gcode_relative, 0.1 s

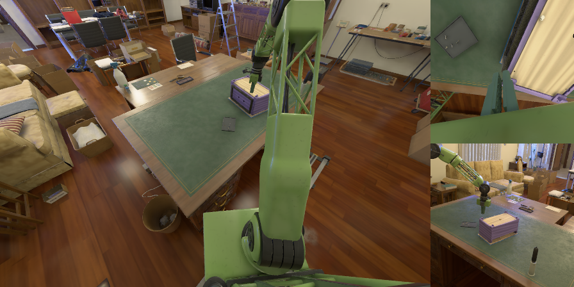R 914 -148 190, -2 2 -100, 88 -48 -3, 6. Base. Head -5 50. Camera 17 188 737, 64 -6 -77, -9 -100 0

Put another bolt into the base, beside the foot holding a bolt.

G91 G1 X3.8 Y-5.1 Z-3.8 A-1.9 B1.6 C1.4 S0.0
